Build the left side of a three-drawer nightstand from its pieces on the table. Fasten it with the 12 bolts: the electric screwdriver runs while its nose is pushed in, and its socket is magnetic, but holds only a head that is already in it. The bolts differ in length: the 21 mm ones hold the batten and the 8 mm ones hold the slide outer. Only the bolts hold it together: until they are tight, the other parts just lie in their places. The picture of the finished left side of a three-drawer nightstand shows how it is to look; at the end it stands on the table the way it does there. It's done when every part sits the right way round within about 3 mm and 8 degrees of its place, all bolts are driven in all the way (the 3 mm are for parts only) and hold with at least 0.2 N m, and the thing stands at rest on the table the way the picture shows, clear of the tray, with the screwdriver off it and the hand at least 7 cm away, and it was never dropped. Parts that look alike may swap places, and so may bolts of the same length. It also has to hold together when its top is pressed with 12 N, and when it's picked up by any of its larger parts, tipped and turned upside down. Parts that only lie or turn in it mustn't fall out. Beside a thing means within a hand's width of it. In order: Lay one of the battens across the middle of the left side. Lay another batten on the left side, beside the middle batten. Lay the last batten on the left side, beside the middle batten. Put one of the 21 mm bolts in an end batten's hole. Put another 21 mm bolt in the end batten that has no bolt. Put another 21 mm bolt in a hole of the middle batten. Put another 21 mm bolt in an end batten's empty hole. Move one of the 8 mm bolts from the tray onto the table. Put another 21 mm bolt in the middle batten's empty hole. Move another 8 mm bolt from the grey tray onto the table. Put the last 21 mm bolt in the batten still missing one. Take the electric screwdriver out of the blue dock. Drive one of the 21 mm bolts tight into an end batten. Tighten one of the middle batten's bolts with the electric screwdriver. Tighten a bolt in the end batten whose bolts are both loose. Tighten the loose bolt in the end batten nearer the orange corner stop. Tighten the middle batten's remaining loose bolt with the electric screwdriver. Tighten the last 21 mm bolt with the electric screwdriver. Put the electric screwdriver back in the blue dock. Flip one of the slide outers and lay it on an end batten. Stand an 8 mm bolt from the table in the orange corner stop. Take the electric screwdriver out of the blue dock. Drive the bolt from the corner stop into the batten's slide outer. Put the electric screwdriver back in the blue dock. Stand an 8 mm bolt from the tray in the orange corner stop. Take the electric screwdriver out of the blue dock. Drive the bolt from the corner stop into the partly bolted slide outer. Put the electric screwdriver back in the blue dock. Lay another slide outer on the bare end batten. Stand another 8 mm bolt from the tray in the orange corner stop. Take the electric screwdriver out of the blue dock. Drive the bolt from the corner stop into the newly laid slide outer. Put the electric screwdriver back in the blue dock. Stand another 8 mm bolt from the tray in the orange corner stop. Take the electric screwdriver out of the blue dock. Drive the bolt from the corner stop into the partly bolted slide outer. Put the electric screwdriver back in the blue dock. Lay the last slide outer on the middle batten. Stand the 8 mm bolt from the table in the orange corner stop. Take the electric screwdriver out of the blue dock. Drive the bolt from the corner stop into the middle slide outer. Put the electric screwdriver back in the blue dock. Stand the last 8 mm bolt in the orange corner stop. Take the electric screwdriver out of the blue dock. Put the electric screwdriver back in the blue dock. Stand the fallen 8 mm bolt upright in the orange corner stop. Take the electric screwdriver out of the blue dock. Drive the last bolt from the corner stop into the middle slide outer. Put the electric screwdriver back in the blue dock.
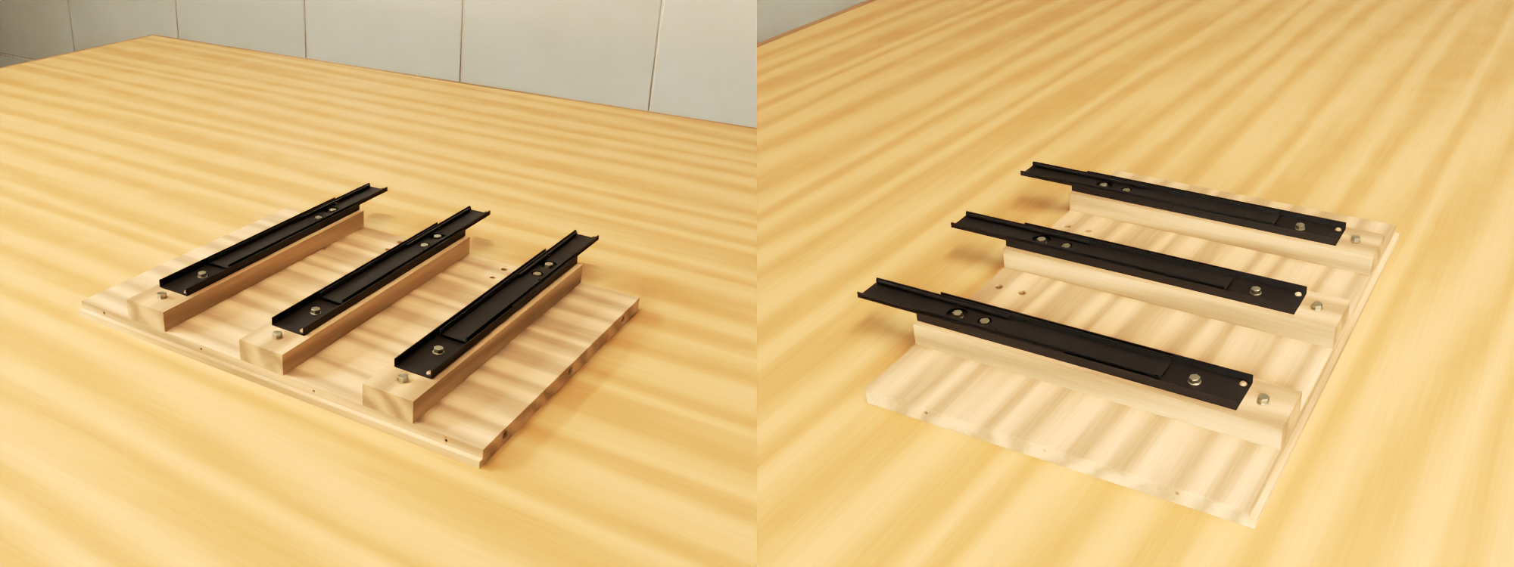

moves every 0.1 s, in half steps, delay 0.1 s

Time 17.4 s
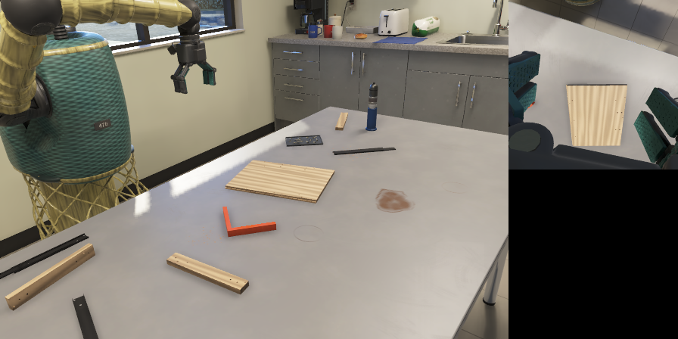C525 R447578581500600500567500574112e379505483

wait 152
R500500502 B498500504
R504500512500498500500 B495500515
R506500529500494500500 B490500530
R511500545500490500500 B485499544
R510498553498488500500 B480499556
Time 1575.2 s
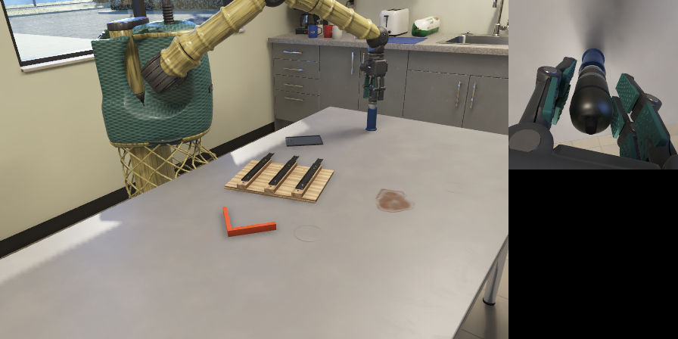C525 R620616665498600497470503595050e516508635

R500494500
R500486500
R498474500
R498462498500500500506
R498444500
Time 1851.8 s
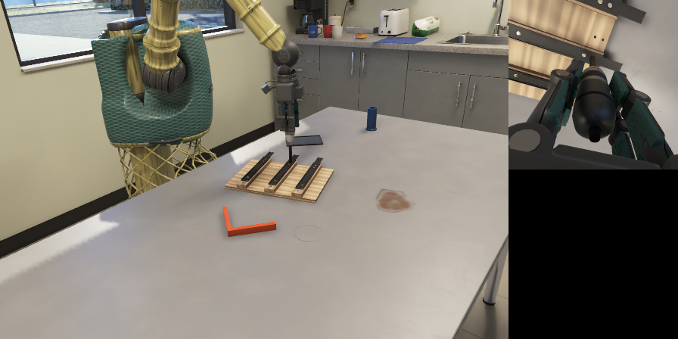C525 R523611574503600501540498592033e443464591

hold
hold
hold
R498496502
R498504502
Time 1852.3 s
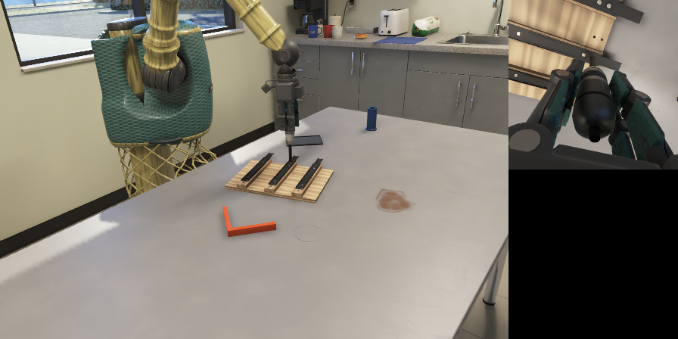C525 R523611574503600502540497592033e442464591

R500506500
R502508500
R502510500
R500510500
hold
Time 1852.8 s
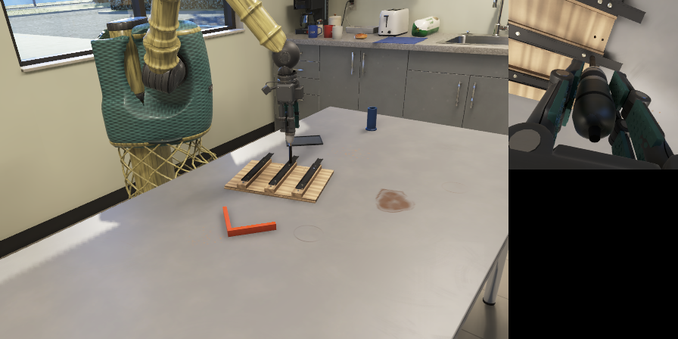C525 R523612574503600502540497592033e444465590

hold
hold
hold
hold
hold
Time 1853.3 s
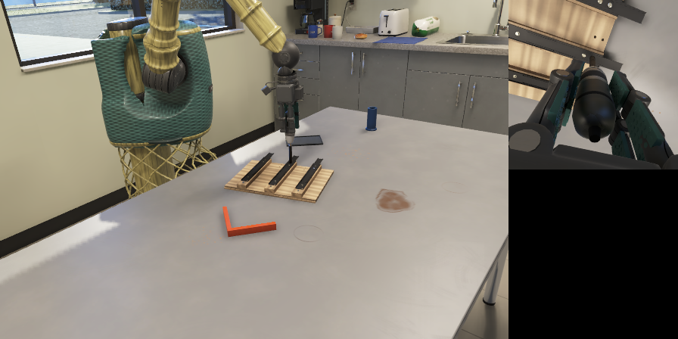C525 R523612574503600501540498592033e444465591

hold
hold
hold
R500498500
R500494500
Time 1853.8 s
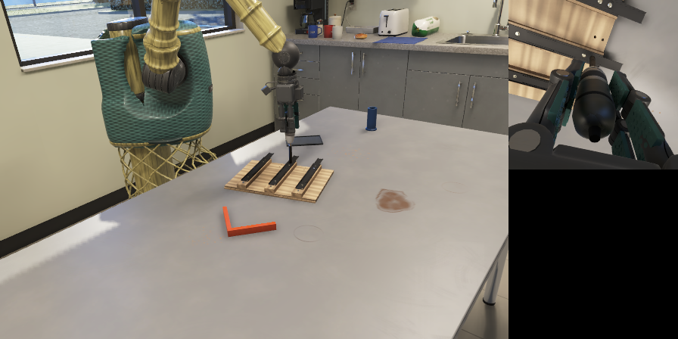C525 R523612574503600501540498592033e444465591

R498490500
R498486500
hold
R500492502
hold
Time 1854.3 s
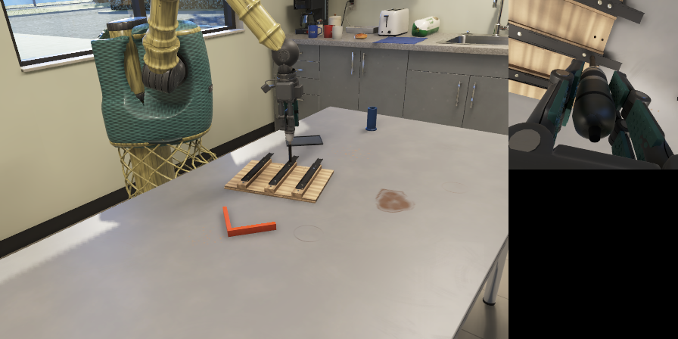C525 R523610574503600502540497592033e442464591

hold
hold
hold
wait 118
R500494502
R502488502
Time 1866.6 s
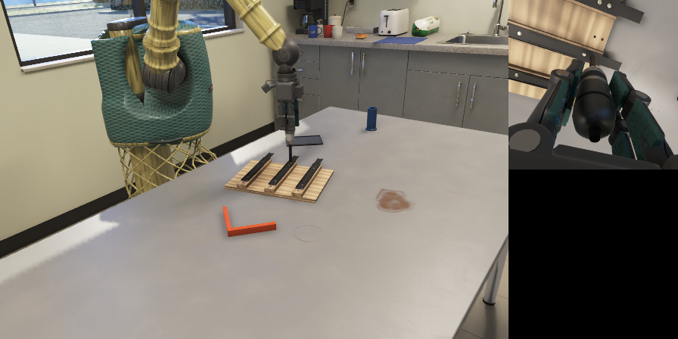C525 R523610574503600502540497592033e442464591

R506482501
R512476498
R516478498
R518482499
R514490500
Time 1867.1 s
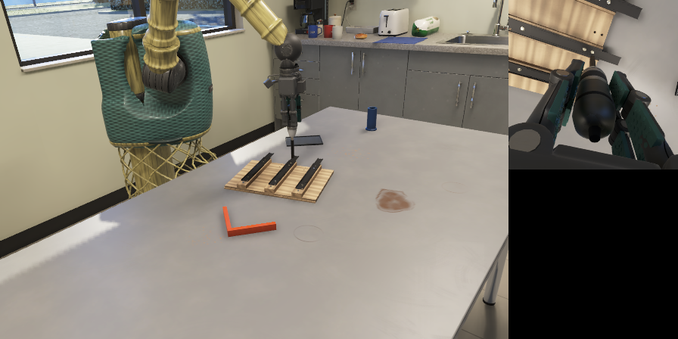C525 R526606573503600502540497592033e441463592

hold
hold
R498496500
hold
hold
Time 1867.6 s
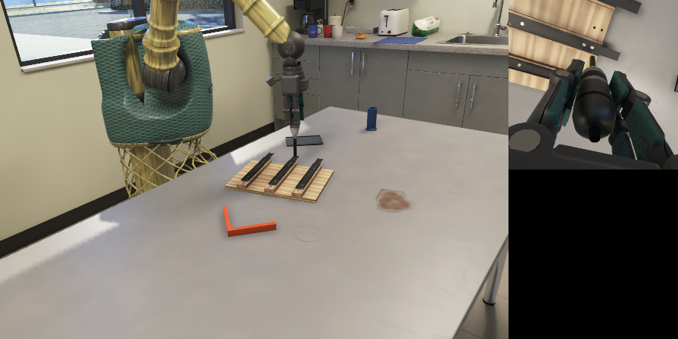C525 R527605573503600502540497592033e442464592

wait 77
R500496502
R505490503500498500500
R509482507500494500500
R516472516500490500500
R526466525500488500500
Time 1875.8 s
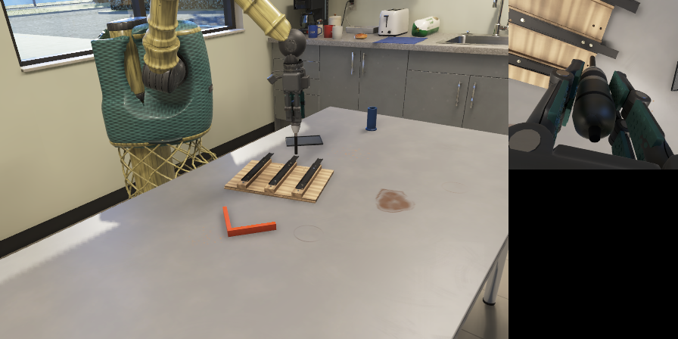C525 R529602575503600502536497593033e441463592

R535462535500484500500
R543460546500480500500
R553458557500476500500e513500508
R560460564500474498500
R566466567500474498500
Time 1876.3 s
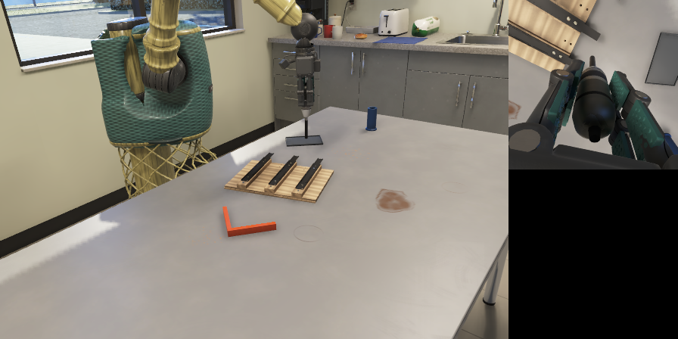C525 R542591588502600502517498599033e444463596

R569474573500474500500
R571478575500474500500
R573480572502474500500
R573482572502476498500
R575486570500476498500e555520514
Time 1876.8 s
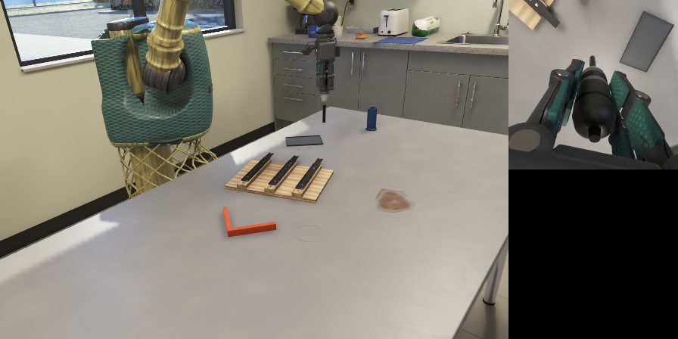C525 R562586608501600502492498600033e458466602

R573490568500476500500
R571492569502476500500
R575494568502476498500
R577494570500474498500
R580498575500474498500
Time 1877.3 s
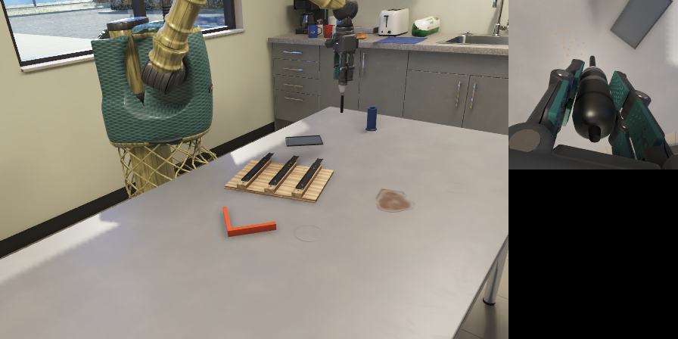C525 R581584625501600503471498596033e472471606

R578500578500476498500
R578502576500476498500
R575504574500474498500
R573506572502472498500
R569508571502472498500
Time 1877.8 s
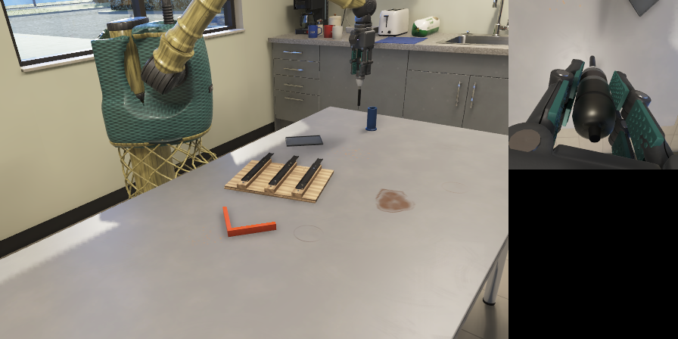C525 R604585648500600503446498584033e495485619

R562508566500474498500
R555510557500476498500
R545512544500478500500
R535512533500482500500
R524510523500488498500
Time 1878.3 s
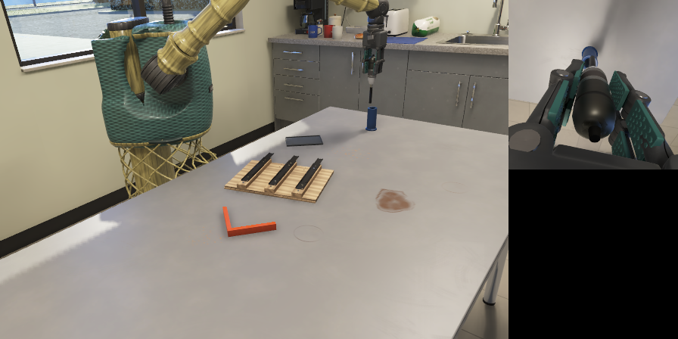C525 R618589662499600502429498570033e508497628

R513506518500492498500
R506500511
hold
hold
hold
hold
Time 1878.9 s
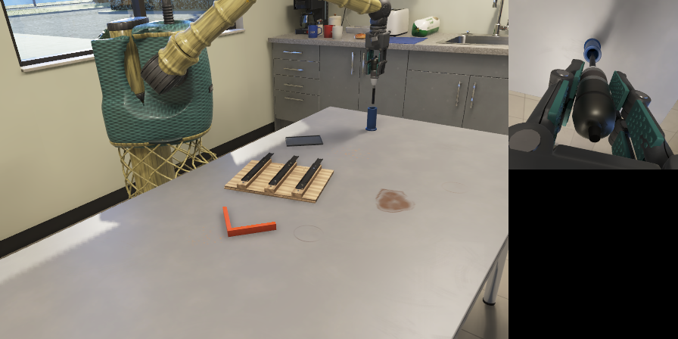C525 R620590665500600502426498568033e509499630

hold
hold
hold
hold
hold
hold
hold
R498498500500498500500
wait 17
R500500500
R500504498e503506492
R500514498
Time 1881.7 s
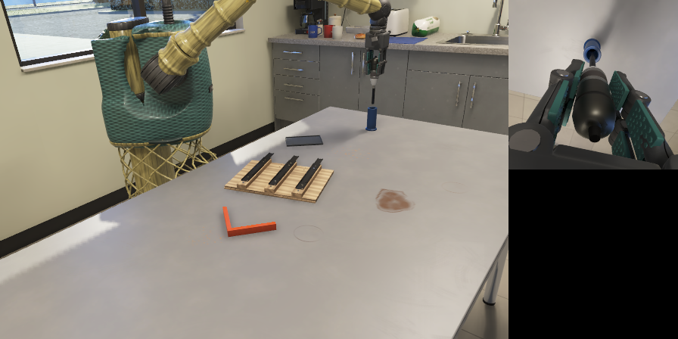C525 R620590665500600502426498567033e510499629

R498528500
R498542500
R500554500
R502560498
R502560498
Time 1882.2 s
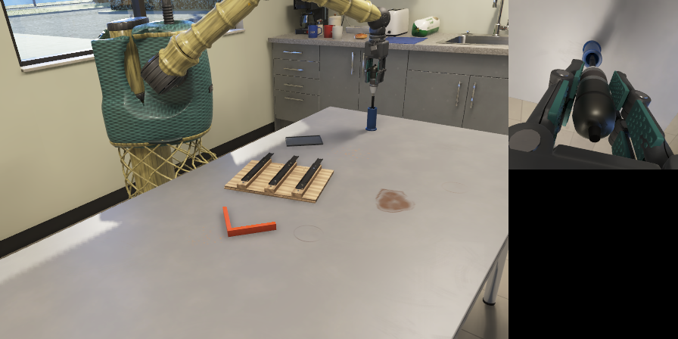C525 R620600664500600502426498567033e512502629

R500552500
R496536501
R496520501
R498506500
hold
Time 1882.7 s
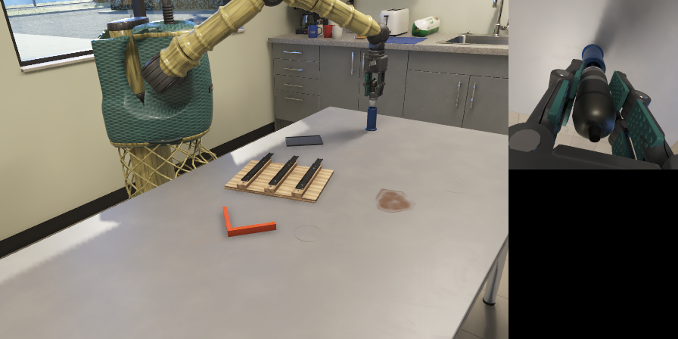C525 R620613664500600502426498567033e515507629

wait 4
R500498500
R500500500
R498504500
R498508500
R498510500
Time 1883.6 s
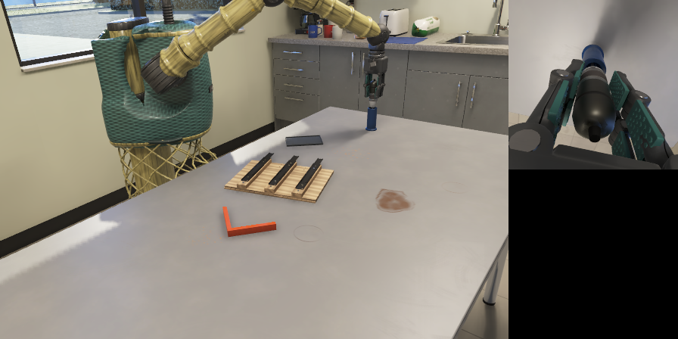C525 R620614664500600502426498567033e515507629

R498510500
R500508502
R500506502
R500498500
R500496502
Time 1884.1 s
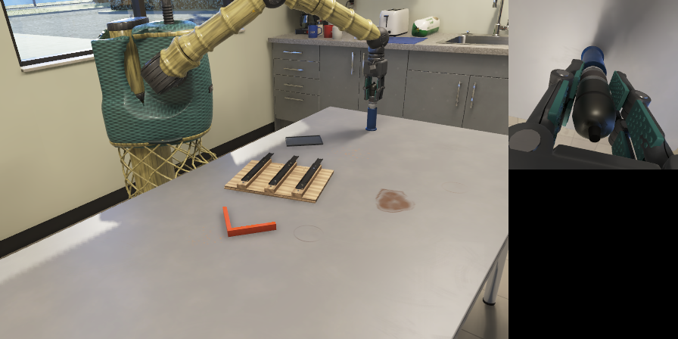C525 R620617664499600502426498567033e516508629

hold
hold
hold
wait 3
R500498502502500500517
hold
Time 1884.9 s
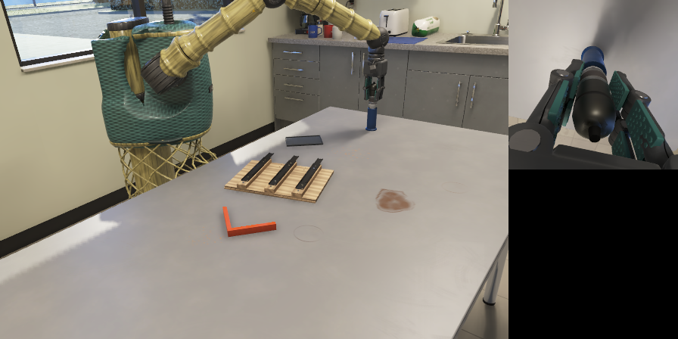C525 R620616664499600502426498567033e516508629

hold
hold
hold
R498494502
R498484502
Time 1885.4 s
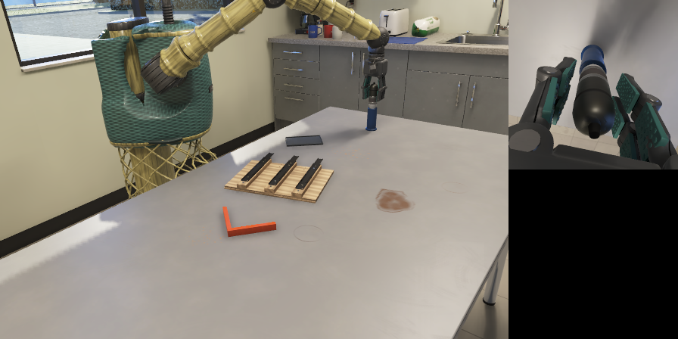C525 R620616664500600503426498567050e516508629

R500468500
R500454498500500498506
R500438498
R500428500500500500511
R502430500
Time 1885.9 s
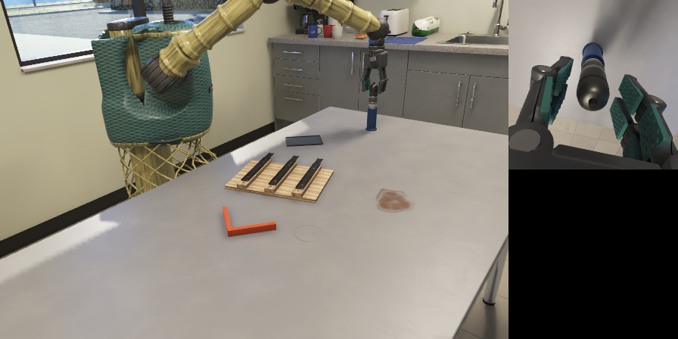C525 R620606664500600503426498567056e513504629

R502444500
R500458500
R498472502
R498486502
hold
